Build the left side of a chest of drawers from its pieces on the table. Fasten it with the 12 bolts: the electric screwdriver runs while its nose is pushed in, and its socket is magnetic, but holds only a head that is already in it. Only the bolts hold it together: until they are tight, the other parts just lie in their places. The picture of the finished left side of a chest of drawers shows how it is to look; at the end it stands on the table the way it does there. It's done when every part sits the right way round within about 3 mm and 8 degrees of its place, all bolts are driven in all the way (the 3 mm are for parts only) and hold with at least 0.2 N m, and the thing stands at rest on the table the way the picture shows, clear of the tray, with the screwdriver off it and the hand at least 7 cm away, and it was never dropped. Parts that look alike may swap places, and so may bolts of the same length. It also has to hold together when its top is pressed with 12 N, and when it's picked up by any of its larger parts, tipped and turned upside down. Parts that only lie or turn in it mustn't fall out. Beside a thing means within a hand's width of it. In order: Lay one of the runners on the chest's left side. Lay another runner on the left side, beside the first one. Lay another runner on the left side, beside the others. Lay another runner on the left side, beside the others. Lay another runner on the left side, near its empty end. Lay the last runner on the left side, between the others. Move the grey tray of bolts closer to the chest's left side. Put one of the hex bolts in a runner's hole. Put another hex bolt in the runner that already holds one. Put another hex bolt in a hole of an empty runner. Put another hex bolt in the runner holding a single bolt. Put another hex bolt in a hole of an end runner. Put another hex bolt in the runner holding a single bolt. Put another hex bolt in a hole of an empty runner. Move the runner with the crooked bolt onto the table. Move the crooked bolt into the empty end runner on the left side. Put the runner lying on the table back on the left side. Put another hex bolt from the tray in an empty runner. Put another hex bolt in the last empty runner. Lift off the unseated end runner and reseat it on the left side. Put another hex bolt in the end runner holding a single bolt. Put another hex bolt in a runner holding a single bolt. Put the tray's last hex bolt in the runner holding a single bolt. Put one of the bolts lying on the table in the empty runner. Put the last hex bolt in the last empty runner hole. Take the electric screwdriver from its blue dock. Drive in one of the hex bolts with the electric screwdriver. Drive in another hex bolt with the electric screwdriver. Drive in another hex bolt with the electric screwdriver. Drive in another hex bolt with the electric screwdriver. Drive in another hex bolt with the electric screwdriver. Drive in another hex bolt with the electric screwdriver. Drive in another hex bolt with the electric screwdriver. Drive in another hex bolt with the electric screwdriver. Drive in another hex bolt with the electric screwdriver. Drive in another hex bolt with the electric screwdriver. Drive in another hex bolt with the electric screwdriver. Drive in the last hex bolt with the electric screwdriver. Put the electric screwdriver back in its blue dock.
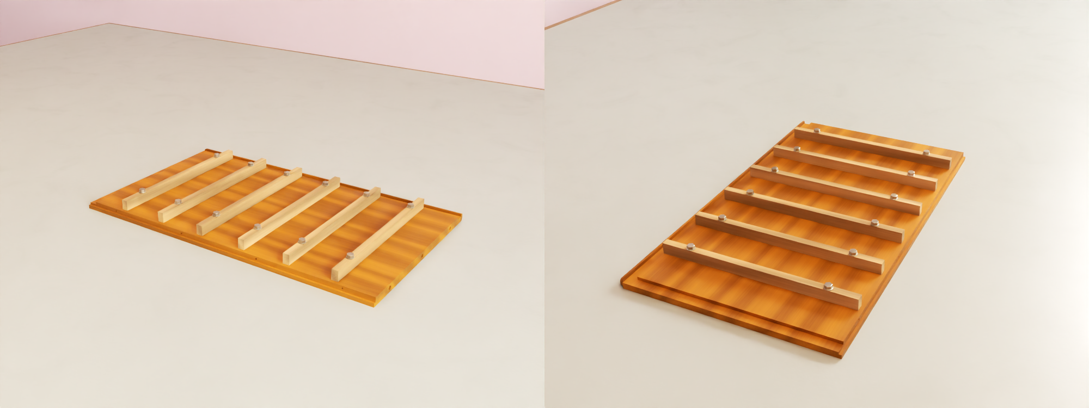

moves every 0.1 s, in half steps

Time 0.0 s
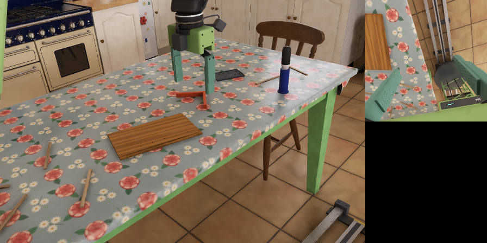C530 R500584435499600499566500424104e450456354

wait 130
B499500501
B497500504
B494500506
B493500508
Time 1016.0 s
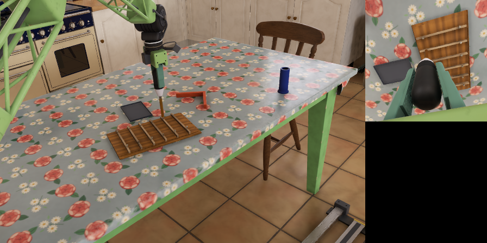C530 R469622523500600500544500410036e435509424

R500498500
R500494498
R501488496
R501482494
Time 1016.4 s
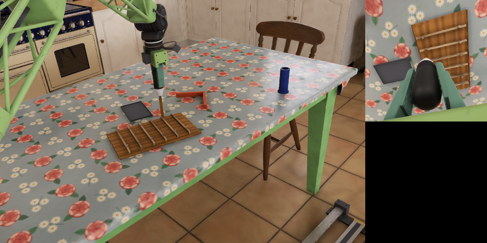C530 R469622523500600500544500410036e436508424

R501478492
R500480490
R502484489
R501488492
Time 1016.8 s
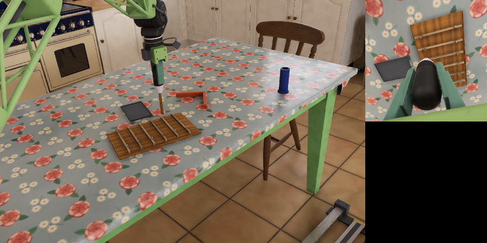C530 R469618521500600501544501410036e436505422

hold
hold
hold
hold
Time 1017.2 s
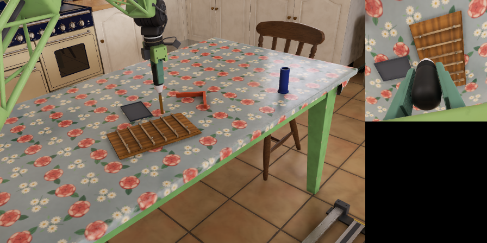C530 R469617520500600500544501410036e435505421

hold
hold
hold
hold
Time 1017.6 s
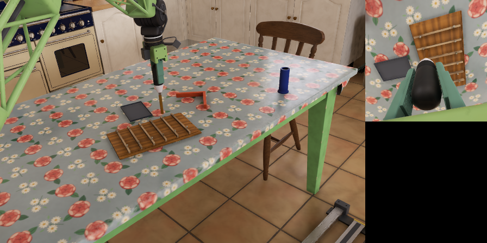C530 R469617520500600500544501410036e435505421

hold
hold
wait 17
R500500502
R499504506
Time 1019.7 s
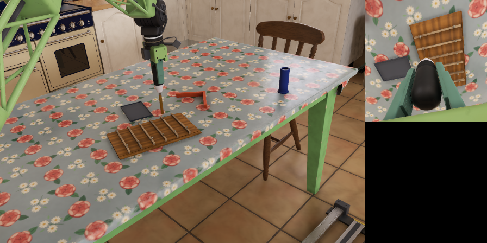C530 R469617521500600500544501410036e435505421

R500512510
R498516514
R500514512
R501510506
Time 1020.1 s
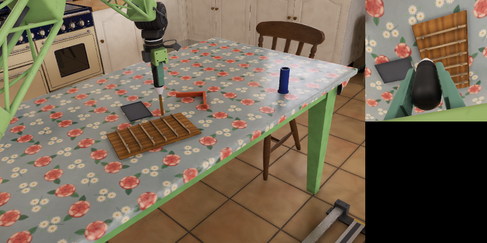C530 R469621523500600500544500410036e436508424

hold
hold
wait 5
R500500500
R500504500
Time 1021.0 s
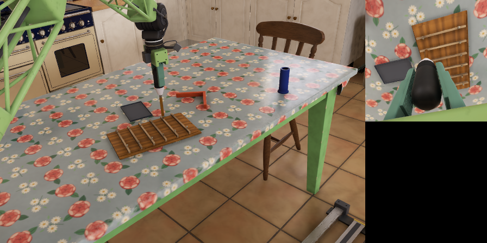C530 R469621523500600500544501410036e436509424

R498506500
R498504500
R500502500
hold
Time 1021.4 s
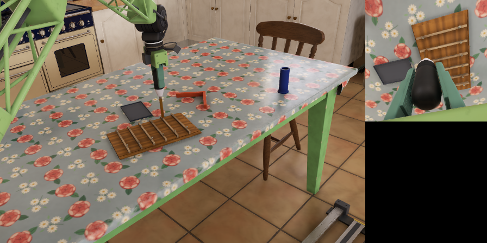C530 R469623523500600500544500410036e436509424

hold
hold
R498498500
hold
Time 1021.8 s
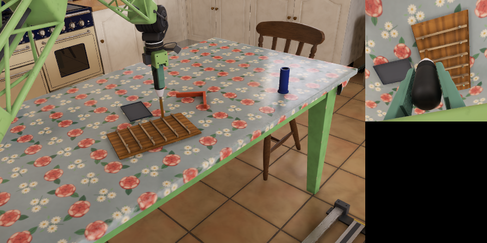C530 R469623523499600500544500410036e436510424

hold
hold
hold
hold
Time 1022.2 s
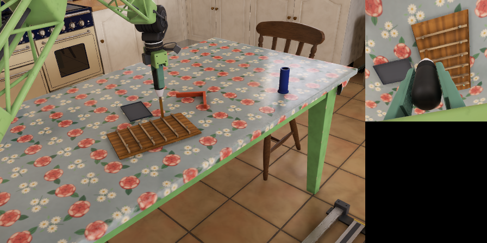C530 R469623523500600500544500410036e436509424

hold
hold
hold
R500504500
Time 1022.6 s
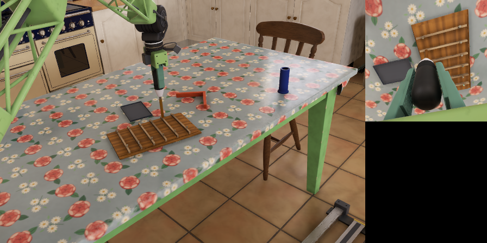C530 R469623523500600500544500410036e436509424

R500510500
R500514502
R500514502
hold
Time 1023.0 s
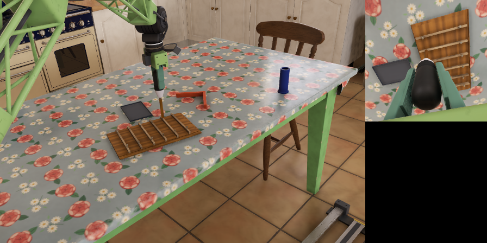C530 R469624523500600500544500410036e436510425

hold
R500510500
hold
R500510502
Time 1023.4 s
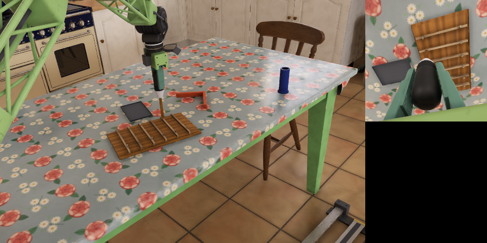C530 R469624523500600500544500410036e436510425

R500510502
hold
R500512500
hold
